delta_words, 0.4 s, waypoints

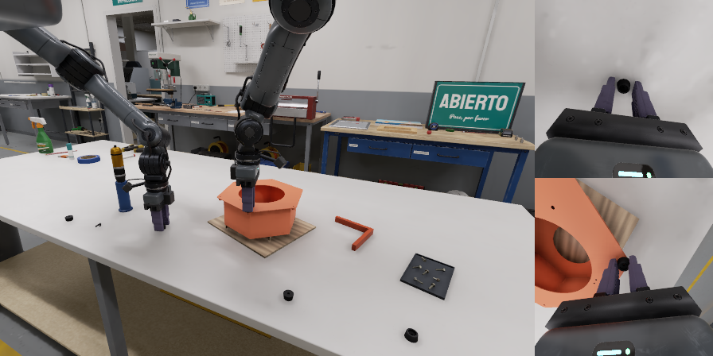R -46 325 691, 0 100 0, -10 0 -100, 21. L -335 446 790, 0 100 0, 9 0 100, 32. Base. Camera 1221, 1 33 94, 100 -2 0

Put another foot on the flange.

R down 2 open 15 L right 0 close 18
